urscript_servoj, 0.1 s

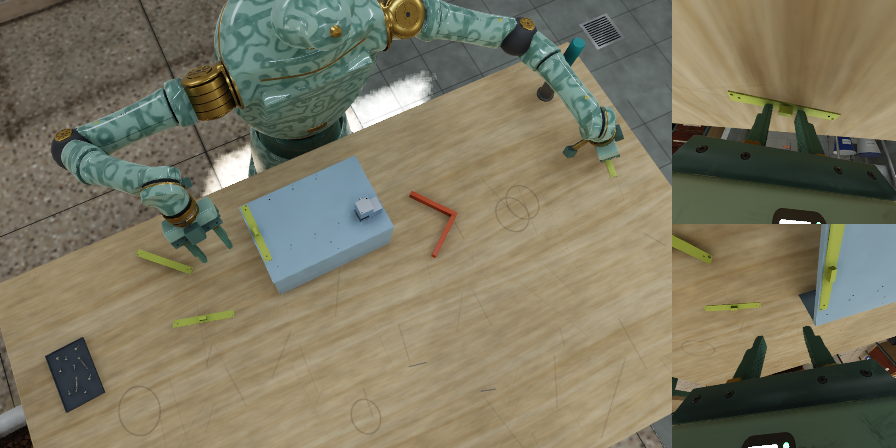R joints 143 94 -100 132 127 -101 70, 447 -368 215, 46 15 -88, -5 99 15, 52. L joints 69 65 -49 66 72 -94 -79, 569 674 20, 14 51 -85, -96 28 1, 32. Torso joints 171. Base. Camera 862 -271 1384, -29 13 -95, 43 90 0
servoj([2.4955, 1.6393, -1.7380, 2.3044, 2.2163, -1.7662, 1.2262]) # right
rq_move(134) # right
servoj([1.2043, 1.1431, -0.8551, 1.1551, 1.2572, -1.6389, -1.3802]) # left
rq_move(180) # left
set_torso([0.171])
set_base([0.000, 0.000, 0.0000])

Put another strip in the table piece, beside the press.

servoj([1.2069, 1.1404, -0.8550, 1.1512, 1.2565, -1.6405, -1.3821]) # left
rq_move(255) # left
